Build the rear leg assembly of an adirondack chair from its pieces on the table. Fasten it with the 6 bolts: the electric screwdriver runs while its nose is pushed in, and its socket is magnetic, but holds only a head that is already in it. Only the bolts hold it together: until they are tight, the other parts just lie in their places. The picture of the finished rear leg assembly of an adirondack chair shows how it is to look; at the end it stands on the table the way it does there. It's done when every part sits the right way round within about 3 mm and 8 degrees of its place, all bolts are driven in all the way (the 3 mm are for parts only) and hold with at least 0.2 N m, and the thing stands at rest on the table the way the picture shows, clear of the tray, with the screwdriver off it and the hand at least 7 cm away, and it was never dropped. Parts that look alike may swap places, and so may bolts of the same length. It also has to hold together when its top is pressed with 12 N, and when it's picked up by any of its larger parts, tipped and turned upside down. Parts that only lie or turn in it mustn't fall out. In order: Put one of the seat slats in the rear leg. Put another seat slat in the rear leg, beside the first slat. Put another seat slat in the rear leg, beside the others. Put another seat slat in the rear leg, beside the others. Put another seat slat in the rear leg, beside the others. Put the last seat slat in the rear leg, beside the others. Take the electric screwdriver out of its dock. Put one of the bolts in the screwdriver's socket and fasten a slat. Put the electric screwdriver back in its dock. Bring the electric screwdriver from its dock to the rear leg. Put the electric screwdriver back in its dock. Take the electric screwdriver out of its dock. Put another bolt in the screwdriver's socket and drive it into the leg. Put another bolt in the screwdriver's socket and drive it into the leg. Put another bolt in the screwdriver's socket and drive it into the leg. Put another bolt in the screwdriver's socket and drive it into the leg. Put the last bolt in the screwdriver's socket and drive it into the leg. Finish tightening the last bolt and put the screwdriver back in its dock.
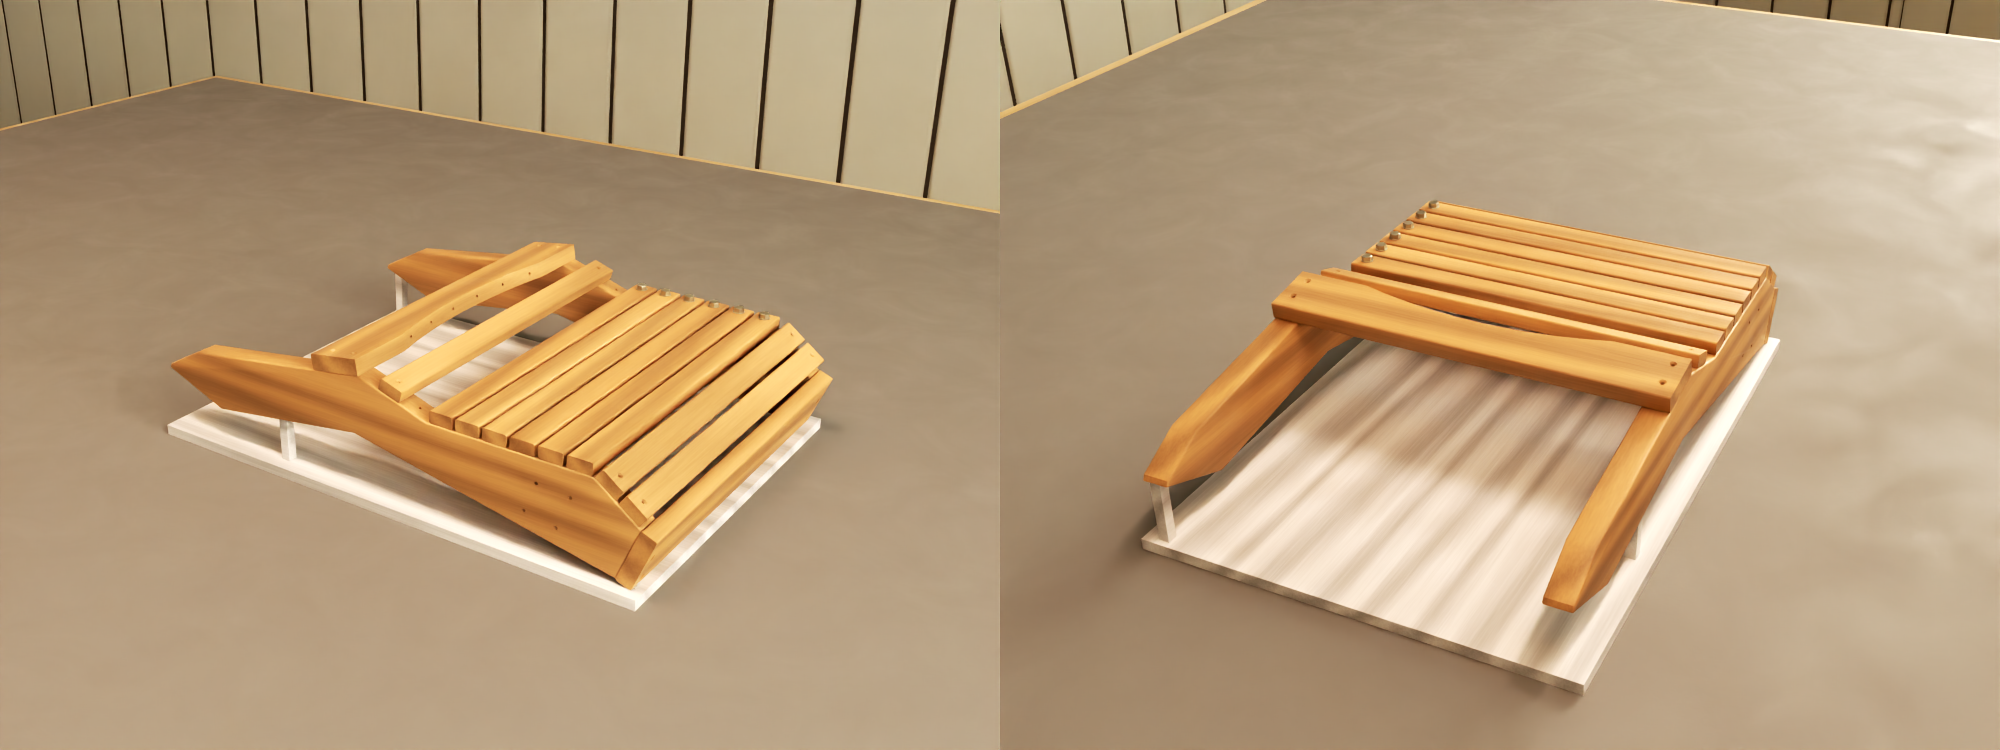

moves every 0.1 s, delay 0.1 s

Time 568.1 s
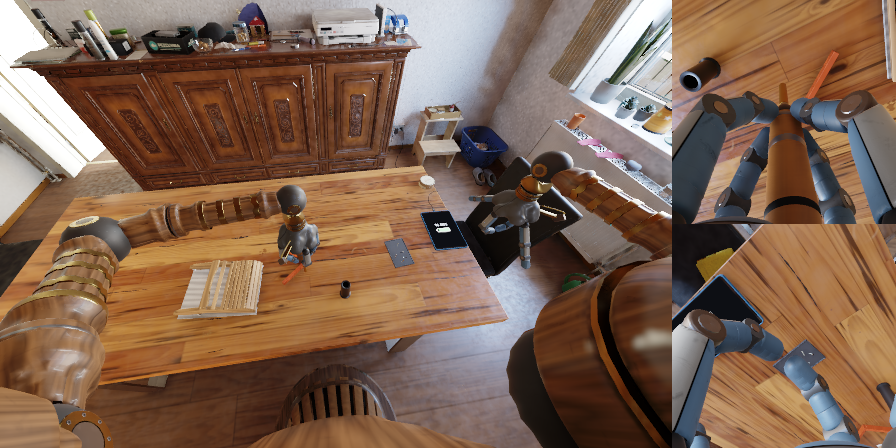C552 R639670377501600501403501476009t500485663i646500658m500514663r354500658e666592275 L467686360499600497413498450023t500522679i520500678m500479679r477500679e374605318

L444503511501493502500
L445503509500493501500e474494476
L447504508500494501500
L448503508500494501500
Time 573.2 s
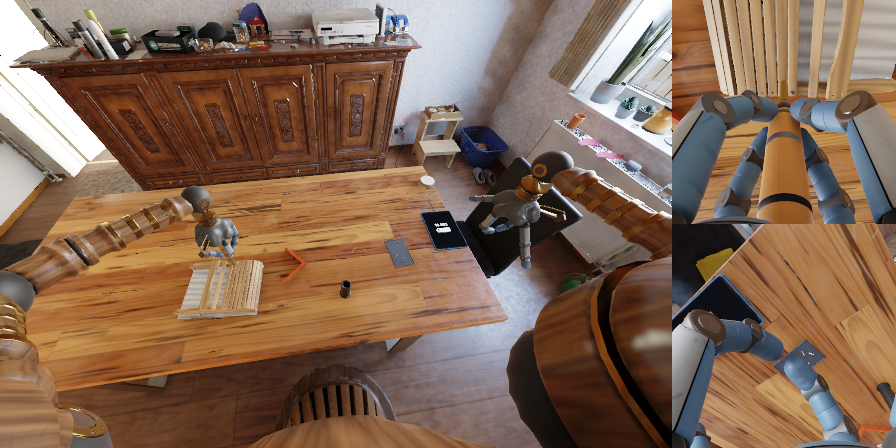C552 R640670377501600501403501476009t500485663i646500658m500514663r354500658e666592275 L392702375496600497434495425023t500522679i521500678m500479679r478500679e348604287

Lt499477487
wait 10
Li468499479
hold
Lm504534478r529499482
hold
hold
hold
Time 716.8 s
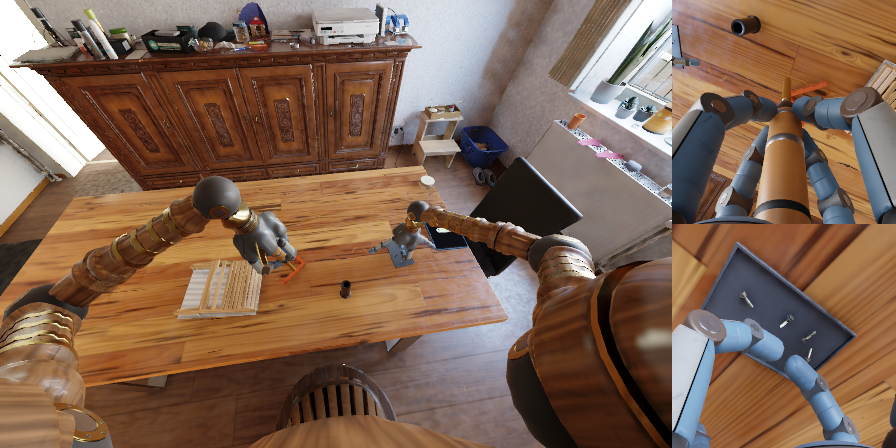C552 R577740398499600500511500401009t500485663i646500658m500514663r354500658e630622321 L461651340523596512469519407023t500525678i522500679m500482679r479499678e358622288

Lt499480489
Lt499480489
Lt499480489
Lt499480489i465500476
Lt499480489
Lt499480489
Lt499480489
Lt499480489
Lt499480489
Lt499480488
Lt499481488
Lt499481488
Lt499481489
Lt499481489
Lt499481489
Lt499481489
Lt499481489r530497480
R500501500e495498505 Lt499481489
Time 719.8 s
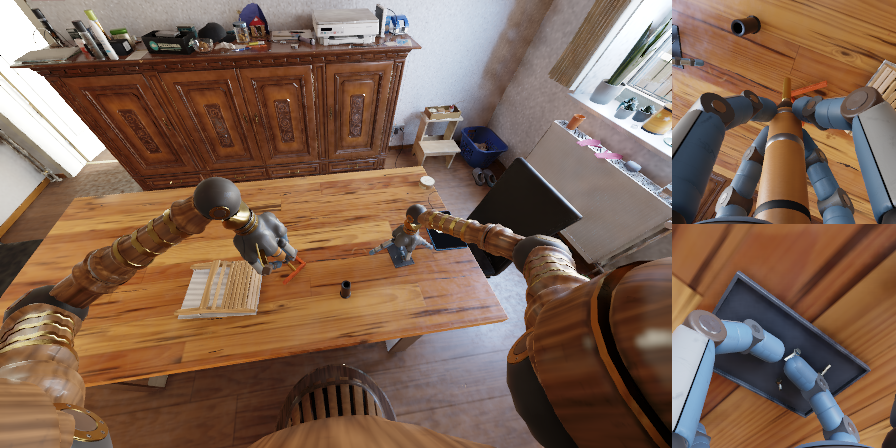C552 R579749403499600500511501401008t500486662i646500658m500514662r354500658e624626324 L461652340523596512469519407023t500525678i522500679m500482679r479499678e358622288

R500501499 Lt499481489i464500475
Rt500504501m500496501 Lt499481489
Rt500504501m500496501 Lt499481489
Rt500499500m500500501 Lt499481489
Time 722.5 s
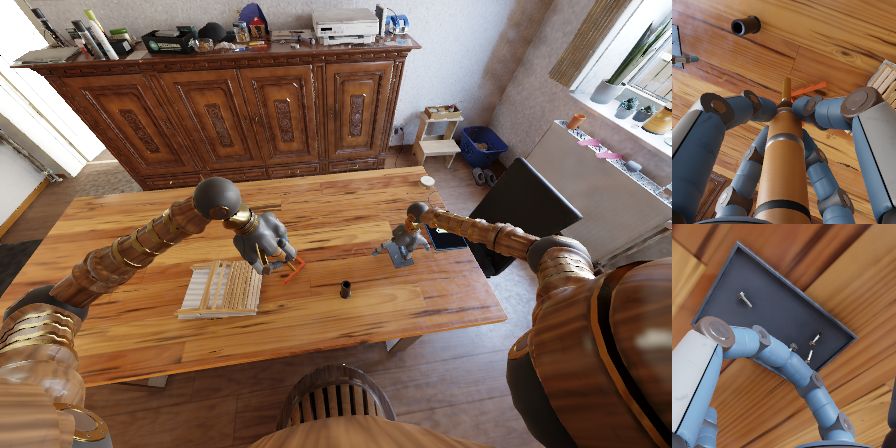C552 R577741398499600501511501401000t500493662i629500671m500507662r371500671e630622321 L461652340523596512469519407023t500525678i522499679m500482679r479499678e358622288

Lt498481490
Lt498481489
Lt498481489
Lt498481489m500529483
Lt498481489
Lt498481489
Lt498481489m500529482
Lt498481489
Lt498481489
Lt498481489
Lt498481489
Lt498481489
Lt498481489
Lt498481489
Lt498481489
Lt498481489
Lt498481489
Lt498481489
Lt498481489
Lt498481489
Lt498481489
Lt498481489
Lt498481489
Lt498481489
Lt498481489
Lt498481489
Lt498481489
Lt498481489
Lt498481489
Lt498481489
Lt498481489
Lt498481489
Lt498481489
Lt498481489
Lt498481489
Lt498481489
Lt498481489
Lt498481489
Lt498481489
Lt498481489
Lt498481489
Lt498481489
Lt498481489
Lt498482489
Lt498482489
Lt498482489
Lt498481489
Lt498482490r532497479
Lt498482489
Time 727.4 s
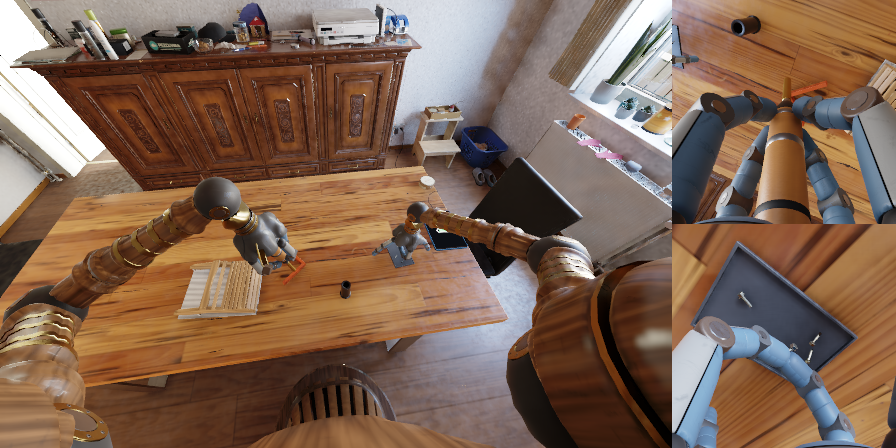C552 R577741398499600501511501401000t500493662i629500671m500507662r371500671e630622321 L461652340523596512469519407024t500525678i522500679m500482680r479499678e358622288

Lt498482489
Lt498482490
Lt498482490
Lt498482490
Lt498482490
Lt498482490
Lt498482490
Lt498482490
Lt498482490
Lt498482490
Lt498482490
Lt498482490
Lt498482490
Lt498482490
Lt498482490
Lt498482490
Lt498482490
Rm500497498 Lt498482490
Lt498482490
Lt498482490
Lt498482490
R499498499 Lt498482490
R498494499500502500500i499500500r501500500 Lt498482490
R497488498500504500500i497500501r503500501 Lt498482490
R493479496500508500500i496500502r504500502 Lt497482490
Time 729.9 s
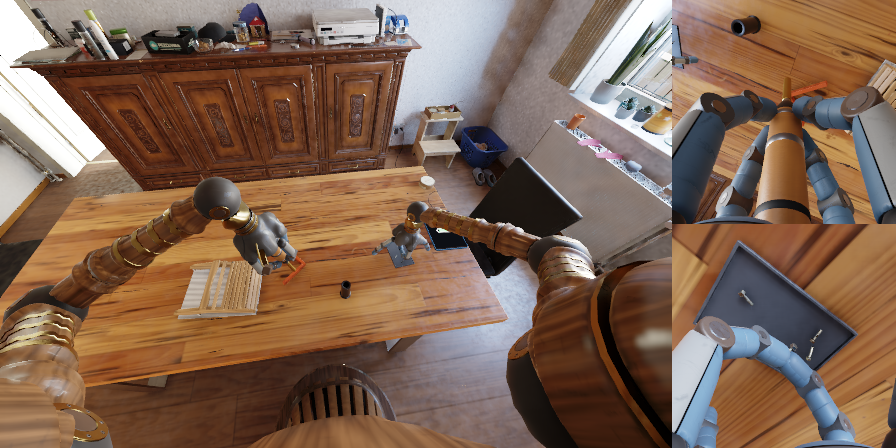C552 R577740398499600501509501400000t500493662i628500671m500507662r372500671e630622321 L461652340523596512469519407024t500525678i522500679m500482680r479499678e358622288

R489471495500512500500e506490503 Lt497482490
R485465493499516501500i499500501m500498499r501500501 Lt497482490
R483461490499521503500i501500500r499500500 Lt497482490
R480462488498526508500i502500499r498500499 Lt497482490
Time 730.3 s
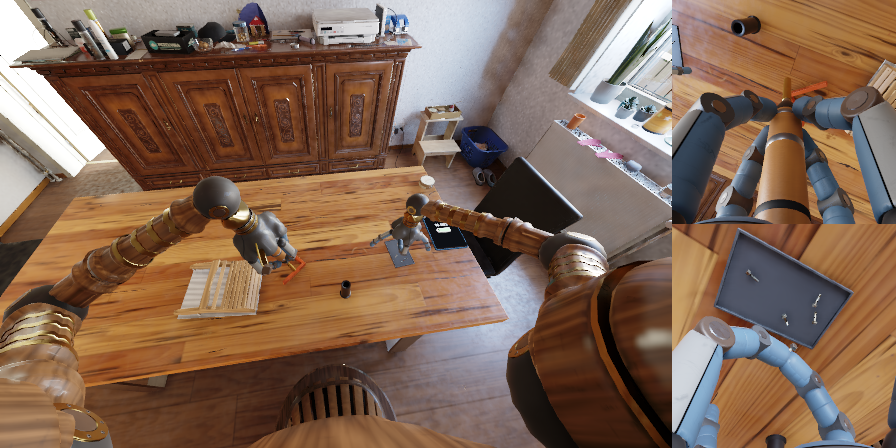C552 R572726396498600501488501401000t500493662i625500672m500507662r375500672e634618320 L461651340523596512469519407024t500525678i522500679m500482680r479499678e358622288

R476467486497531513500t500501499i503500498r497500498 Lt497482490
R474472484494535518500i503500498r497500498 Lt497482490
R473475482491538522500i503500498m500499499r497500498e504528465 Lt497482490
R472478482487540524500 Lt497482490
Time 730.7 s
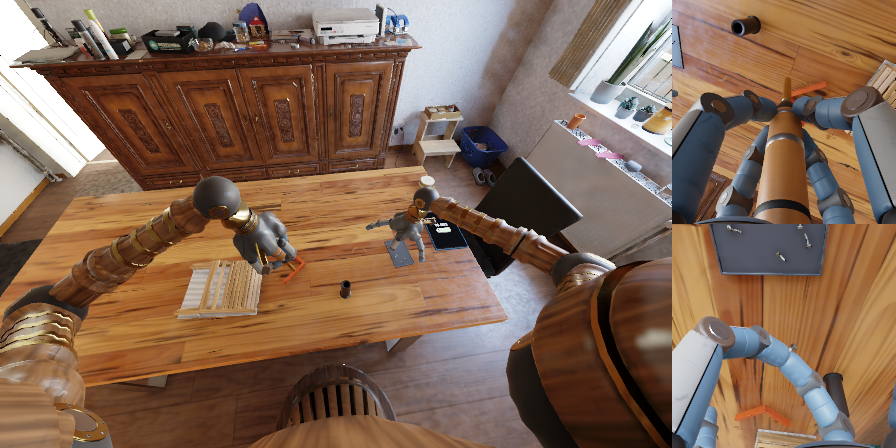C552 R561712390477597501443487419000t500493662i628500670m500507662r372500671e639623310 L461651340523596512469519407024t500525678i522500679m500482680r479499678e358622288

R471479482484539525500i502500499r498500499 Lt497482490
R469480482480537525500e488535465 Lt497482490
R468479482477535526500 Lt497482490
R468480482473533525500r499500500 Lt497482490
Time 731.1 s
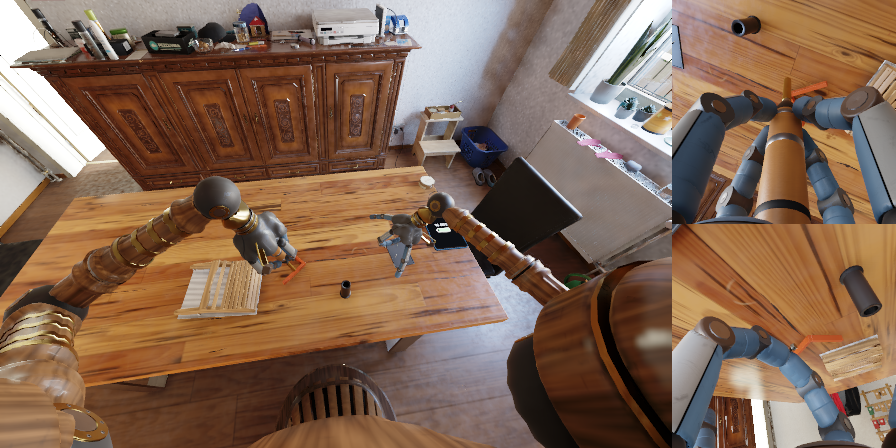C552 R547702383444583500421447470000t500493662i631500669m500507662r369500669e637637293 L461651340523596512469519407024t500525678i522500679m500482680r479499678e358622289

R468481482470531525500i501500500e478532473 Lt497482490
R467484482468528525500 Lt497482490i464499474
R467487481465525524500r499500499 Lt497482490
R467490481463522523500i501500499r498500498e472526480 Lt497482490
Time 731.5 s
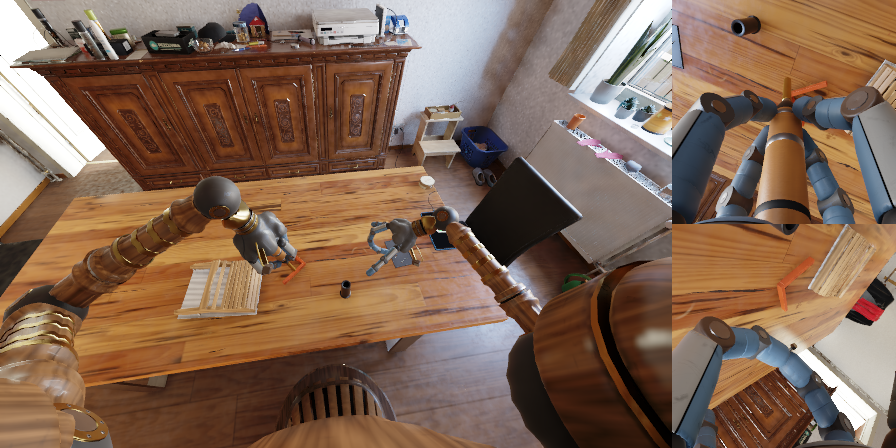C552 R532694375418557500446423535000t500493662i632500669m500507662r368500669e628651279 L461651341523596512469519407024t500525678i522499679m500482680r479499678e358622289

R467491482461519522500i502500498r499500499 Lt497482490r531498479
R467492482459515522500r501500500 Lt497482490
R466493482459512522500i499500500e470519485 Lt497482490
R466494482461508520500 Lt497482490r531497479
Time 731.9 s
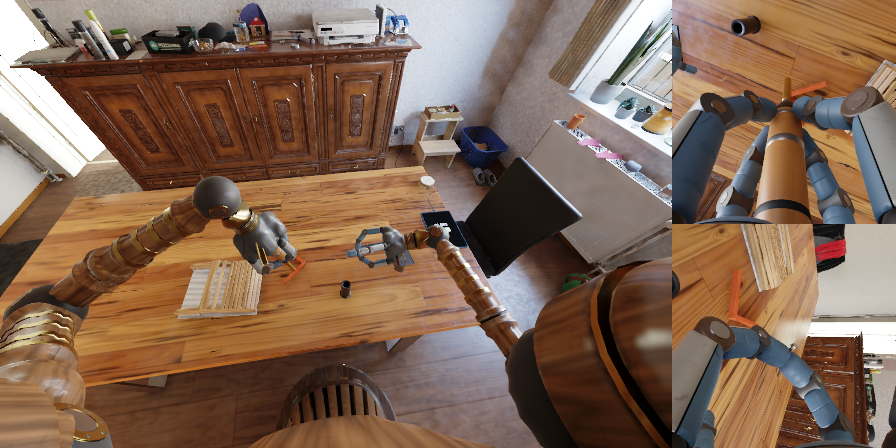C552 R515689366403523499489458590000t500493662i633500668m500507662r369500669e613664267 L461651341523596512469519407024t500525678i522499679m499482680r479499678e358622289

R467493483465505518500e487507496 Lt497482490
R471495487472502514500e497502502 Lt497482490m501529482
R475497491480501510500e498501506 Lt497482490
R481498494489500506500e500500508 Lt497482490
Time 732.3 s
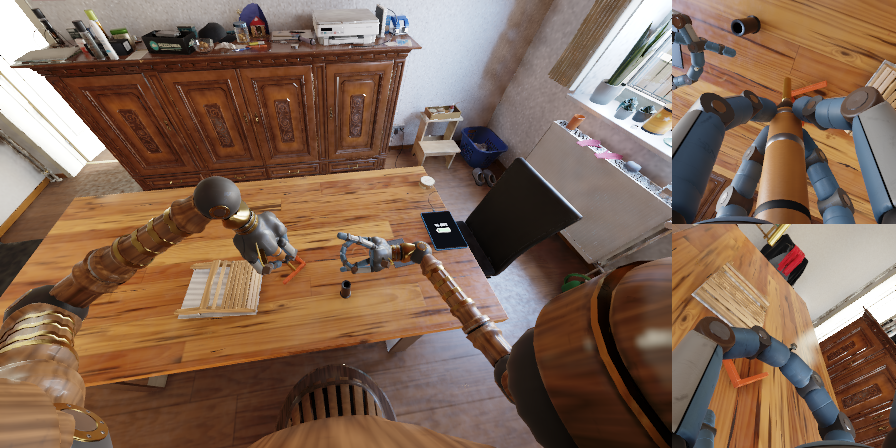C552 R503686361400503499499497600000t500493662i631500668m500507662r369500668e610666265 L461651341523596512469519407024t500525678i522499679m500482680r479499678e358622289

R488499497e503498508 Lt497482490
R494500498500500501500 Lt497482490
R498499498 Lt497482490
R500499498 Lt497482490
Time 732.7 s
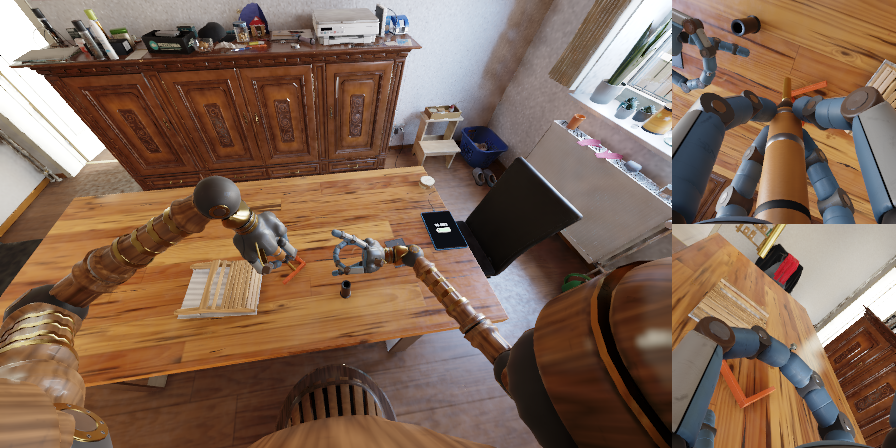C552 R498686360400499499499504600000t500493662i631500668m500507662r369500668e611666267 L461651341523596512469519407024t500525678i522499679m500482680r479499678e358622289

Lt497482490
Lt497482490
L502499500t497482490
L508499504t497482490
L517498508500501500500t497482490
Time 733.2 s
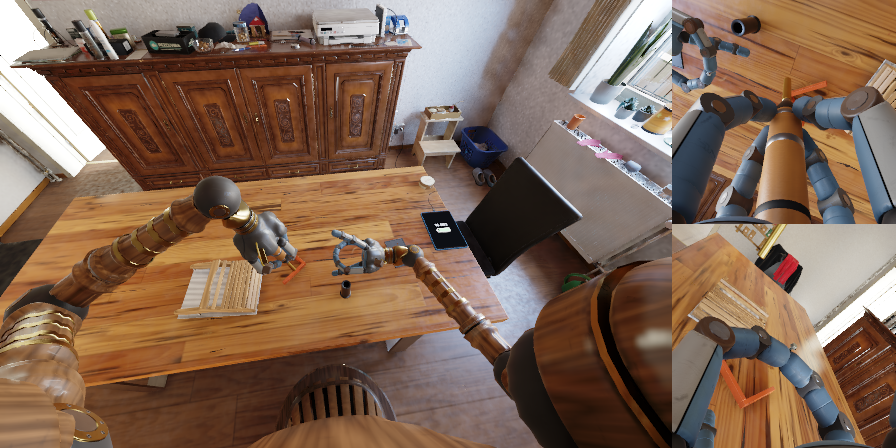C552 R498685360400499499499504600000t500493662i631500668m500507662r369500668e610666267 L461651341523596512469519407024t500525678i522499679m500482680r479499678e358622289

L526498513500502501500t497482490
L533499518501503501500t497482490
L537499520501503500500t497482490e527493535
L537499519501502500500t497482490
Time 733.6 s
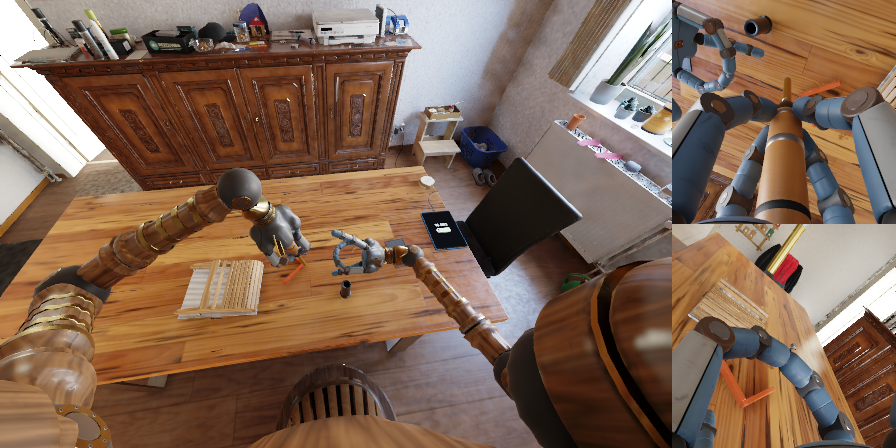C552 R498686360400499499499504600000t500493662i631500668m500507662r369500668e610666267 L471651347523597512466519408024t500525678i522499679m500482680r479499678e367620301

L532499516t497482490r532497478
L526499512502501499500t497482490
L521498510t497483491i464500475
L516498507t497483491r531497479e513495513
